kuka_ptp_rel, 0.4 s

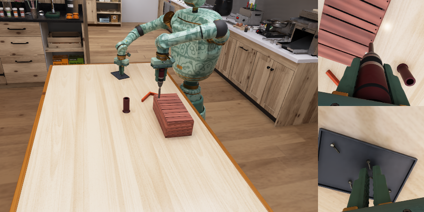R joints 43 61 -57 98 -144 92 155, 429 -372 786, 0 0 -100, -50 87 0, 8. L joints 125 38 -129 87 -91 85 89, 543 264 1014, 0 0 -100, 97 -26 0, 34. Torso joints 322. Base. Camera 1341 1231 1575, -55 -66 -51, -79 60 7

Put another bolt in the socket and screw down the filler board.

R: PTP_REL {A1 -0.94, A2 -0.59, A3 0.02, A4 -1.20, A5 -0.13, A6 -1.34, A7 0.24}
R: GRIP(8.9)
L: PTP_REL {A1 -0.86, A2 0.28, A3 -0.09, A4 -0.10, A5 -0.31, A6 -0.83, A7 0.14}
L: GRIP(0.0)
